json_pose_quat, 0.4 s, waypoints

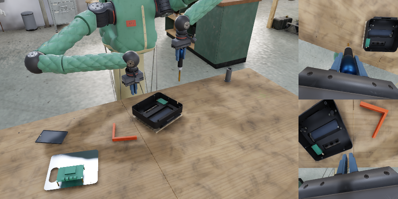R 618 -206 189, -7 4 -100, 17 -98 -6, 7. L 538 128 297, 0 0 -100, 16 -99 0, 34. Camera 1692 -549 913, -76 31 -57, 39 92 -2
{"right": {"position": [0.618, -0.206, 0.189], "rotation": [0.025, -0.995, -0.088, 0.035], "gripper": 0.007}, "left": {"position": [0.538, 0.128, 0.297], "rotation": [0.001, 0.997, 0.082, -0.001], "gripper": 0.034}}

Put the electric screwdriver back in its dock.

{"right": {"position": [0.611, -0.231, 0.203], "rotation": [0.001, -0.985, -0.175, 0.000], "gripper": 0.009}, "left": {"position": [0.519, 0.290, 0.302], "rotation": [0.002, 1.000, -0.014, -0.002], "gripper": 0.000}}
